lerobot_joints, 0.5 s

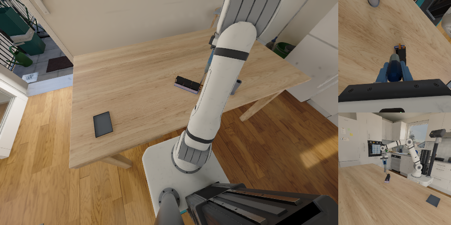R joints 40 24 88 6 77 97, 473 -315 971, -7 17 -98, -65 74 17, 29. Torso joints 380. Base. Camera -13 126 1396, 48 -18 -86, -35 -94 0
{"j1.pos": 39.7, "j2.pos": 24.4, "j3.pos": 88.4, "j4.pos": 5.6, "j5.pos": 76.7, "j6.pos": 97.4, "grip.pos": 26, "t1.pos": 380.3, "forward.pos": 0.0, "left.pos": 0.0, "turn_left.pos": 0.0}

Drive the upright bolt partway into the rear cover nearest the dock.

{"j1.pos": 39.5, "j2.pos": 23.1, "j3.pos": 90.8, "j4.pos": 5.5, "j5.pos": 75.7, "j6.pos": 97.0, "grip.pos": 0, "t1.pos": 380.4, "forward.pos": 0.0, "left.pos": 0.0, "turn_left.pos": 0.0}
